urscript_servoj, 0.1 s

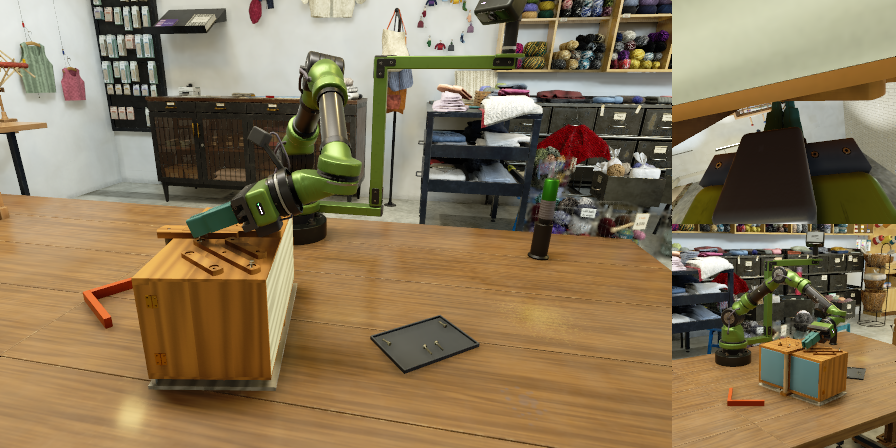R joints -34 45 -15 78 -88 100 -88, 508 12 202, 20 -91 -35, 98 20 3, 6. Camera 1021 324 400, -93 -19 -33, -21 98 1
servoj([-0.5923, 0.7790, -0.2619, 1.3695, -1.5443, 1.7442, -1.5294])
rq_move(239)

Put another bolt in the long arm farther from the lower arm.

servoj([-0.5925, 0.7782, -0.2623, 1.3691, -1.5443, 1.7447, -1.5308])
rq_move(198)
